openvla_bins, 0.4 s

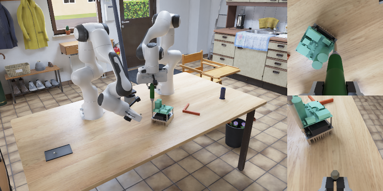R -31 128 1416, 75 39 54, 46 28 -84, 4. L 56 -56 1507, 2 91 41, -99 9 -14, 30. Camera 845, -3 -91 -41

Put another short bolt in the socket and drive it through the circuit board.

178 120 144 170 156 80 14 127 128 128 128 128 128 1
